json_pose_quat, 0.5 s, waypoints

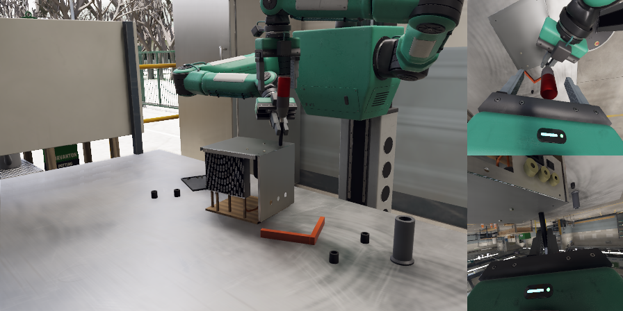R 503 110 232, 51 70 -50, -83 56 -4, 10. L 504 97 353, -1 -1 -100, -94 33 0, 86. Camera 1343 865 438, -64 -73 -24, -75 67 -3
{"right": {"position": [0.503, 0.110, 0.232], "rotation": [0.451, -0.413, 0.760, 0.218], "gripper": 0.010}, "left": {"position": [0.504, 0.097, 0.353], "rotation": [0.004, 0.578, -0.816, 0.001], "gripper": 0.086}}

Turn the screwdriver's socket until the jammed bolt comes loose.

{"right": {"position": [0.502, 0.110, 0.231], "rotation": [0.422, -0.497, 0.709, 0.270], "gripper": 0.000}, "left": {"position": [0.505, 0.097, 0.353]}}
